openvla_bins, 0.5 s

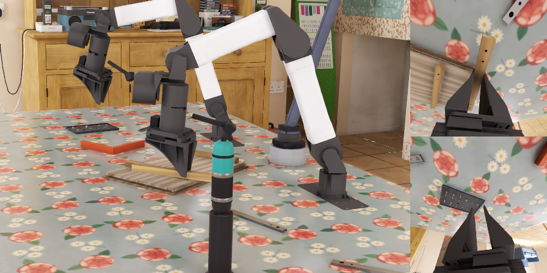R -321 -113 2067, -27 89 38, -35 28 -89, 20. L -43 78 1506, -10 96 25, -39 19 -90, 16. Camera 473, 2 -97 -22

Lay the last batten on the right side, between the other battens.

114 127 163 118 173 138 57 120 107 207 129 152 135 20
